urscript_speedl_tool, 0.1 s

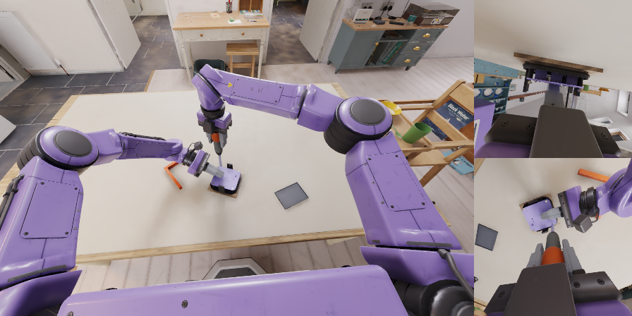R -68 447 404, 0 100 0, -91 0 42, 37. L -68 603 363, 85 46 -25, 28 0 96, 0. Base. Camera 653, 0 80 59, 100 0 0

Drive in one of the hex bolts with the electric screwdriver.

speedl(in_tool([-0.011, 0.021, 0.024, 0.00, 0.00, 0.00]), a=5) # right
rq_move(255) # right
speedl(in_tool([0.000, 0.000, 0.000, 0.00, 0.00, 0.00]), a=5) # left
rq_move(255) # left
set_base([0.000, 0.000, 0.00])
